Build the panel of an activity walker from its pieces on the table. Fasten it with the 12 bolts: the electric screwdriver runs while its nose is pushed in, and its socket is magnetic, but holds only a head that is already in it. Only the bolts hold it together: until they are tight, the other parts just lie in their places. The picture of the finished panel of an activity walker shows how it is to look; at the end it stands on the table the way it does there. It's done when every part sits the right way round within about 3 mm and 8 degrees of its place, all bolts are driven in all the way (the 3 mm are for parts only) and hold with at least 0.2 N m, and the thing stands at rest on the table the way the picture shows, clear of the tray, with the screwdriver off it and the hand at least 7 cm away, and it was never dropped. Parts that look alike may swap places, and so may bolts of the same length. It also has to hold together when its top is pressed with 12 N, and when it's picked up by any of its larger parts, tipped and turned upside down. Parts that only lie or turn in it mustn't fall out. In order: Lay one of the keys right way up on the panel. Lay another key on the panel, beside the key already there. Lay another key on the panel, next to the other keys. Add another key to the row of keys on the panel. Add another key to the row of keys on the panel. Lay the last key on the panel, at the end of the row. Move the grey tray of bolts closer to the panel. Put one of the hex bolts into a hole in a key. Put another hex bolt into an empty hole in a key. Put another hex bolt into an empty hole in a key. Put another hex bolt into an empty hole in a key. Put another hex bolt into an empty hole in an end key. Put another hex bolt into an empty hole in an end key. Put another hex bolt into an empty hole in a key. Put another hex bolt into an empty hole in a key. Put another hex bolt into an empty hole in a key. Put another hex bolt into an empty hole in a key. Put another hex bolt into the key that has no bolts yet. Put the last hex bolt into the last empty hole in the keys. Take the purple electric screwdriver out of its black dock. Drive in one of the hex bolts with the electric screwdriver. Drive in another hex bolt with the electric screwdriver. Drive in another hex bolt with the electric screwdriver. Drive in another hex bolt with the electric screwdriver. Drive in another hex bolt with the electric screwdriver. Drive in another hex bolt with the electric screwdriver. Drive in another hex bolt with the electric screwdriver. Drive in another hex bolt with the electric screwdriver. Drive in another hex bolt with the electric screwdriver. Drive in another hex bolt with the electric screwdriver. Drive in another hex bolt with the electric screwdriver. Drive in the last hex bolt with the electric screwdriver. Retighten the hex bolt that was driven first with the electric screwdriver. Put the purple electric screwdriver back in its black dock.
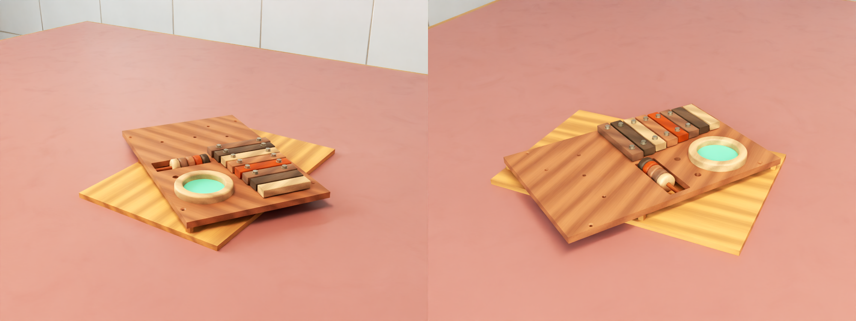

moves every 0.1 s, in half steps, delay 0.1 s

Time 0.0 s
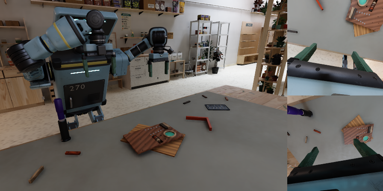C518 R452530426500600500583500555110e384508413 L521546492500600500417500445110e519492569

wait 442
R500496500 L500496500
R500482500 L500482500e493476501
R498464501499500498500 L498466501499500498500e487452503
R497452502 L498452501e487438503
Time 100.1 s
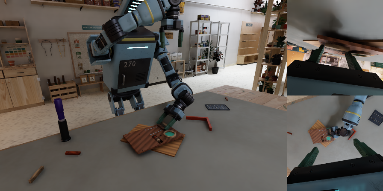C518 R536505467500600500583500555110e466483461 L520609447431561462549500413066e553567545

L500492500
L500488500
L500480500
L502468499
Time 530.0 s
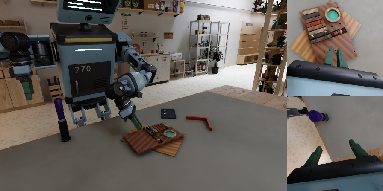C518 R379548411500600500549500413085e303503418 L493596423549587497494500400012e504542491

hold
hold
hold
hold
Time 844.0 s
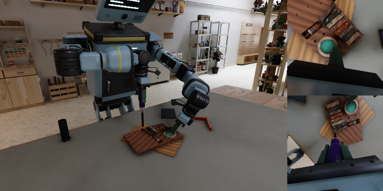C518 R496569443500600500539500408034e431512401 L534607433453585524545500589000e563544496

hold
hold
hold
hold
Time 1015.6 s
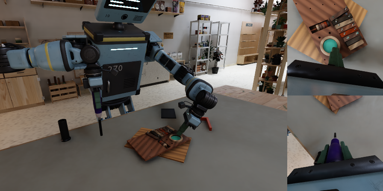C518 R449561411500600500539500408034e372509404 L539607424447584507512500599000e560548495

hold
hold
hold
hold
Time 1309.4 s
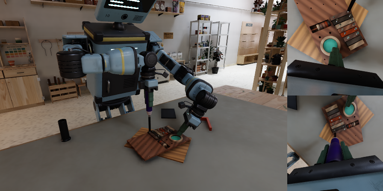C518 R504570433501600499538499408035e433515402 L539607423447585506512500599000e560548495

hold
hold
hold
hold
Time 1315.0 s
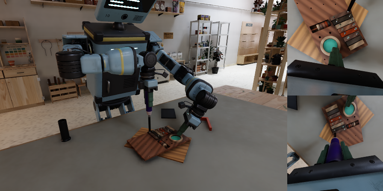C518 R504570432501600500538499408035e432515402 L539607423447584506512500599000e560548495

hold
hold
R502500499
R502498499
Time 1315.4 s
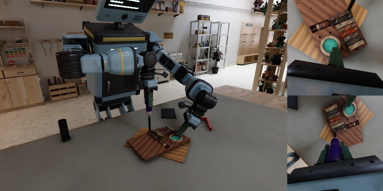C518 R504570432501600500538499408035e432515402 L539607423447584506512500599000e560548495

hold
hold
hold
R500500497
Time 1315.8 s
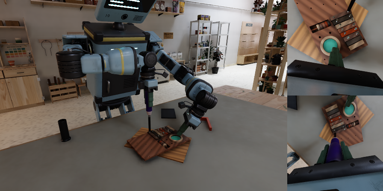C518 R504570432501600500538499408035e433515402 L539607423447584506512500599000e560548495

hold
hold
R500502500
hold
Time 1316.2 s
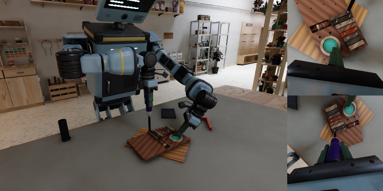C518 R504570432501600500538499408035e432515402 L539607423447584506512500599000e560548495

hold
hold
hold
hold
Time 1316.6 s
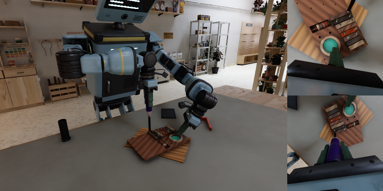C518 R504570433502600500538499408035e432515402 L539607423447584506512500599000e560548495

hold
hold
hold
hold
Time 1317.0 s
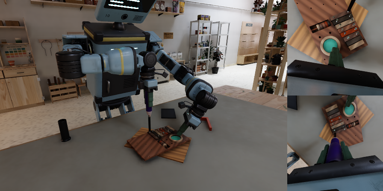C518 R504570433502600500538499408035e432515402 L539607423447584506512500599000e560548495

hold
hold
hold
hold
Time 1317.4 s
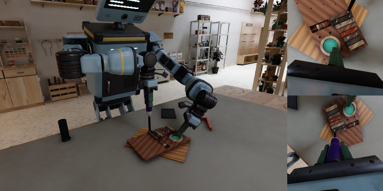C518 R504570433502600500538499408035e432515402 L539607423447584506512500599000e560548495

hold
hold
hold
hold
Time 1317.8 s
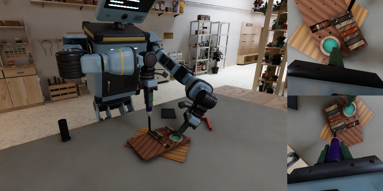C518 R504570433502600500538499408035e432515402 L539607423447584506512500599000e560548495

hold
hold
hold
hold
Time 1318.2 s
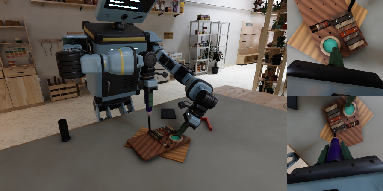C518 R504570433502600500538499408035e432515402 L539607423447584506512500599000e560548495

hold
hold
hold
hold
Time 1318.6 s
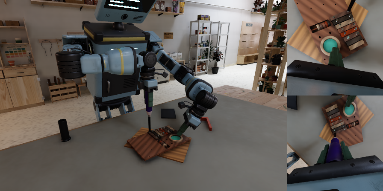C518 R504570433502600500538499408035e432515402 L539607423447584506512500599000e560548495

hold
hold
hold
hold
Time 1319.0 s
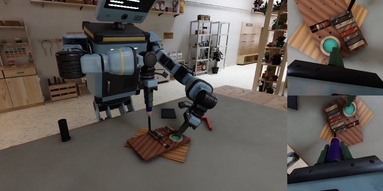C518 R504570433502600500538499408035e432515402 L539607423447584506512500599000e560548495

hold
hold
hold
hold
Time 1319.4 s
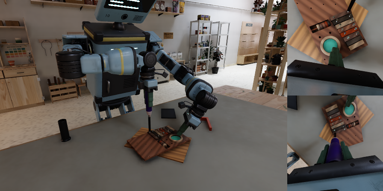C518 R504570433502600500538499408035e432515402 L539607423447584506512500599000e560548495

hold
hold
hold
hold
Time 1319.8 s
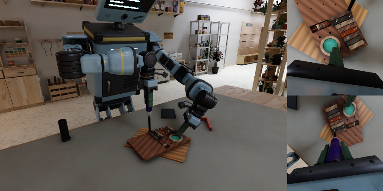C518 R504570433502600500538499408035e432515402 L539607423447584506512500599000e560548495

hold
R502500499
R502498499
hold
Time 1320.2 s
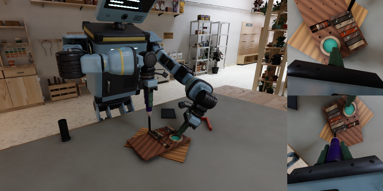C518 R504570433501600500538499408035e432515402 L539607423447584506512500599000e560548495

R500498497
hold
R500500497
hold
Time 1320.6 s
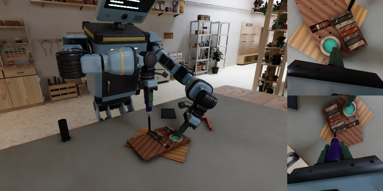C518 R504570432501600500538499408035e432515402 L539607423447584506512500599000e560548495

R502502499
R502502499
hold
hold
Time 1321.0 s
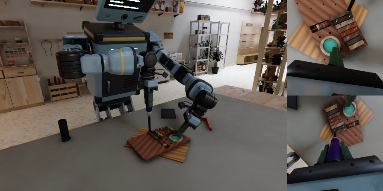C518 R504570432501600500538499408035e432515402 L539607423447584506512500599000e560548495

hold
hold
hold
hold
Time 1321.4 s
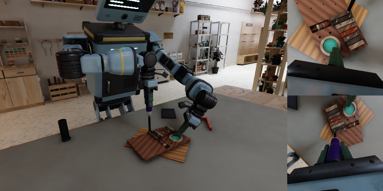C518 R504570432501600500538499408035e432515402 L539607423447584506512500599000e560548495

hold
hold
hold
hold
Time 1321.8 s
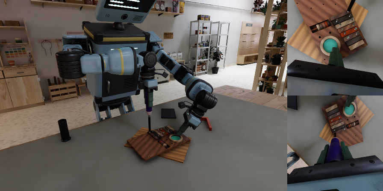C518 R504570432501600500538499408035e432515402 L539607423447584506512500599000e560548495

hold
hold
hold
hold
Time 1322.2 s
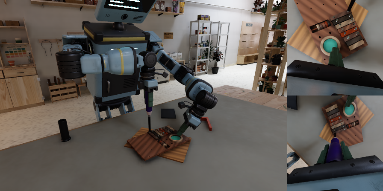C518 R504570432501600500538499408035e432515402 L539607423447584506512500599000e560548495

hold
hold
hold
hold
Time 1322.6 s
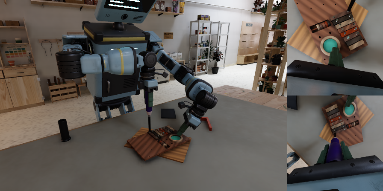C518 R504570432501600500538499408035e432515402 L539607423447584506512500599000e560548495

hold
hold
hold
hold
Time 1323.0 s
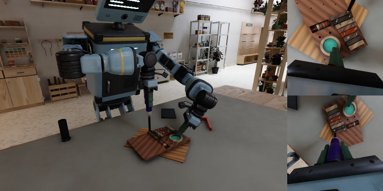C518 R504570432501600500538499408035e432515402 L539607423447584506512500599000e560548495

hold
hold
hold
hold
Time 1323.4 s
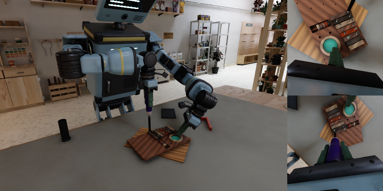C518 R504570432501600500538499408035e432515402 L539607423447584506512500599000e560548495

hold
hold
hold
hold
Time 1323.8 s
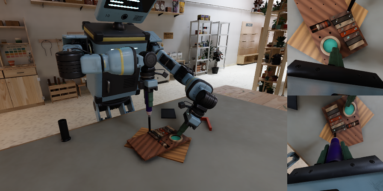C518 R504570432501600500538499408035e432515402 L539607423447584506512500599000e560548495

hold
hold
hold
hold
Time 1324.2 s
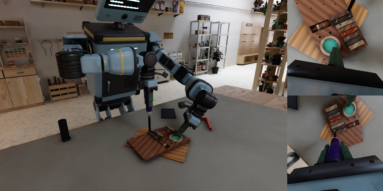C518 R504570432501600500538499408035e432515402 L539607423447584506512500599000e560548495

hold
hold
hold
hold
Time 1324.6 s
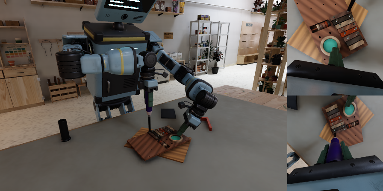C518 R504570432501600500538499408035e432515402 L539607423447584506512500599000e560548495

hold
hold
hold
hold
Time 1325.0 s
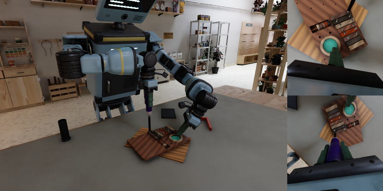C518 R504570432501600500538499408035e432515402 L539607423447584506512500599000e560548495

hold
hold
hold
hold
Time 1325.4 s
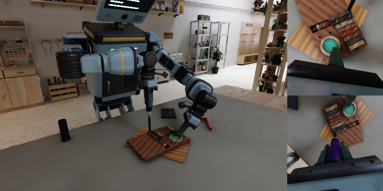C518 R504570432501600500538499408035e432515402 L539607423447584506512500599000e560548495

hold
hold
hold
hold
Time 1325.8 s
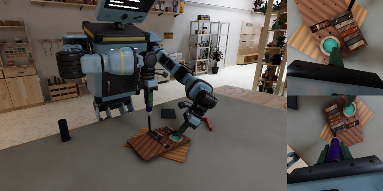C518 R504570432501600500538499408035e432515402 L539607423447584506512500599000e560548495

hold
hold
hold
hold
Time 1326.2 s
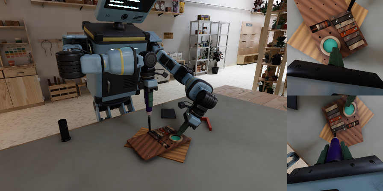C518 R504570432501600500538499408035e432515402 L539607423447584506512500599000e560548495

hold
hold
hold
hold
